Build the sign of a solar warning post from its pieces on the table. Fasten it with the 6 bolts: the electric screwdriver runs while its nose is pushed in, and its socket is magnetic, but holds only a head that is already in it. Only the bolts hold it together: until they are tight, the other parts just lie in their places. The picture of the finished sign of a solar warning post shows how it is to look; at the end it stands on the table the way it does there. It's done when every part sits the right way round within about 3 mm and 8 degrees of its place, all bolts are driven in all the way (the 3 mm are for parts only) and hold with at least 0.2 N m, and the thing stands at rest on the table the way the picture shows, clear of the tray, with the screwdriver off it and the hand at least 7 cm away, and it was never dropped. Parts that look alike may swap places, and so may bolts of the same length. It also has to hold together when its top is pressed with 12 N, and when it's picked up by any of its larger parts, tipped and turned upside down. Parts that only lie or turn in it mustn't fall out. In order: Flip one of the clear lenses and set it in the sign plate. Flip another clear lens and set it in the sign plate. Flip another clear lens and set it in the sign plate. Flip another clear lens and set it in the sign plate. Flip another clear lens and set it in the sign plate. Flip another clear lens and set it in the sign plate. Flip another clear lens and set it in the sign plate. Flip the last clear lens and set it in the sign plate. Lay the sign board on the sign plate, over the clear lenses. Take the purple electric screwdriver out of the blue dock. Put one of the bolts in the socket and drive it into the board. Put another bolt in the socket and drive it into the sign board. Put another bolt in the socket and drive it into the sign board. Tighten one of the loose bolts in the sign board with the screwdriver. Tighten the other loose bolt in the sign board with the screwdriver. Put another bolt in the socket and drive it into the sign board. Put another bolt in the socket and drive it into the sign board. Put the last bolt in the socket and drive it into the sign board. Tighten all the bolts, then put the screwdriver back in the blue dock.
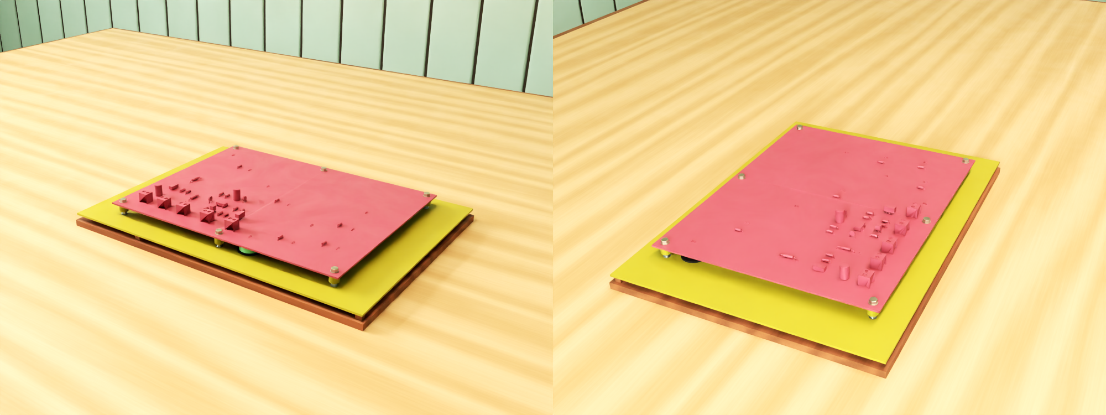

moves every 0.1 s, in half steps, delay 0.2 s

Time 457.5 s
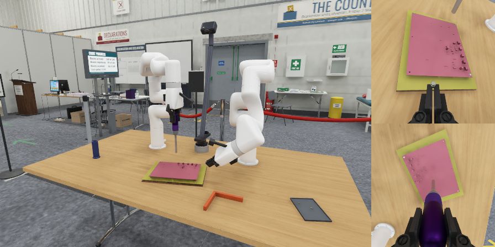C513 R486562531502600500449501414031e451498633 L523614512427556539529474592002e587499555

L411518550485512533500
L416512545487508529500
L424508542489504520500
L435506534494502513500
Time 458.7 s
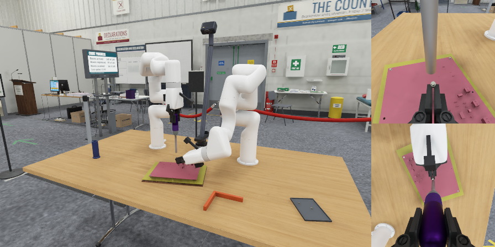C513 R486562531502600500449501414031e451498633 L490617530417537541544500590002e576504546

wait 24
R498502500
R498508502
R498514502
R498516502
R500518502
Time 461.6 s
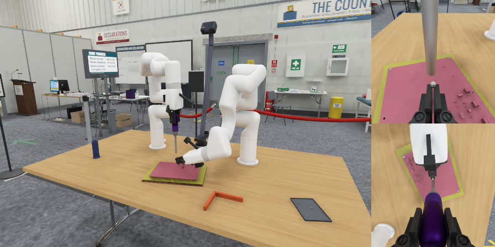C513 R486564531502600500449501414031e451498633 L490617530417537541544500590002e576504546

R500518502
R502514502
R502510502
R500506502
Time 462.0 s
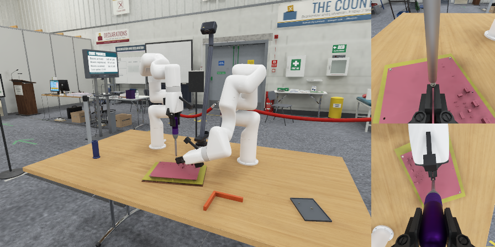C513 R486567532502600500449501414031e451498633 L490617530417537541544500590002e576504546

hold
hold
hold
hold
hold
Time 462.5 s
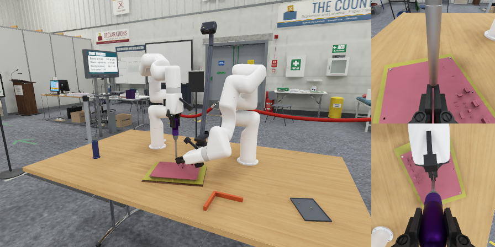C513 R486568532502600500449501414031e451498633 L490617530417537541544500590002e576504546

hold
hold
hold
R498500500
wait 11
R500500500
hold
hold
hold
hold
R500500500
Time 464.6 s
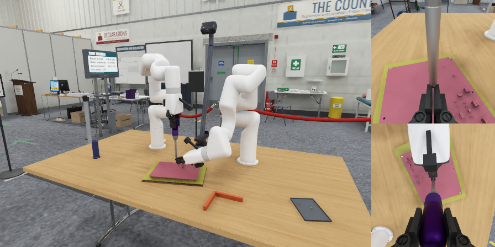C513 R486568532502600500449501414031e451498633 L490618530417537541544500590002e576504546

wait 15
R500500500500506500500
R500500500500520500500
R500500502500532500500
R500498502500538500500
R502498500500540500500
R502498500500538500500
